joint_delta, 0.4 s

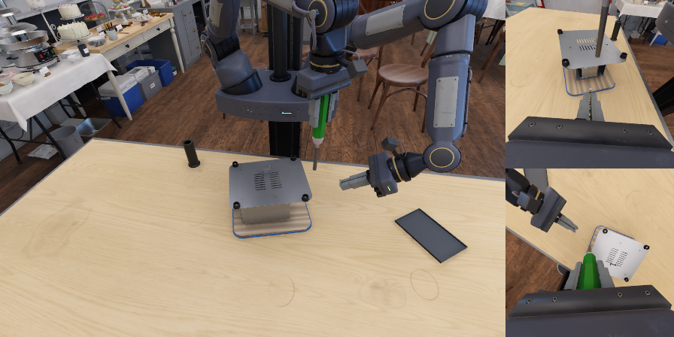R joints -46 61 2 56 -16 79 8, 453 187 327, 0 0 -100, 70 -71 0, 27. L joints 37 55 3 83 29 68 38, 461 270 133, 0 -84 -54, -100 0 0, 2. Torso joints 593. Camera 1000 199 657, -71 -25 -66, -26 96 -8

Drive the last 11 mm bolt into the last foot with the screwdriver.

R463651516231494618436473 L500500500501500500500499
